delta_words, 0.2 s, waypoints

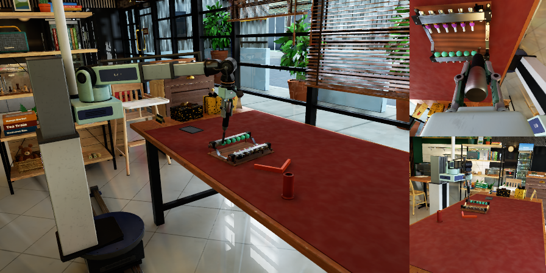R 91 364 1459, -4 99 11, -81 3 -58, 29. Base. Camera 593, -1 31 95, 100 4 0

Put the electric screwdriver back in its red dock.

R left 1 down 1 near 1 tipaway 1 close 29
